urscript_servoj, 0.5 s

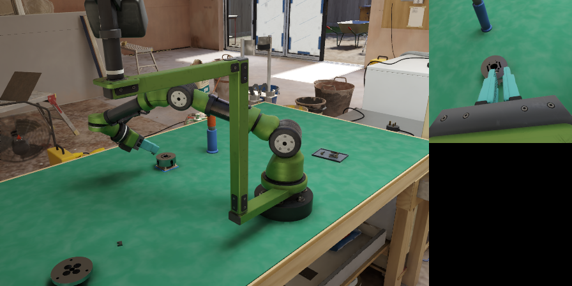R joints -34 64 -6 51 -80 128 -92, 466 136 94, -14 -79 -60, -99 17 0, 15. Camera -605 806 596, 69 -62 -37, -67 -74 -3
servoj([-0.5987, 1.1129, -0.0981, 0.8905, -1.3927, 2.2369, -1.6032])
rq_move(215)

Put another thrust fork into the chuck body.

servoj([-0.6591, 1.2160, -0.1995, 0.9518, -1.5441, 2.1565, -1.6121])
rq_move(255)
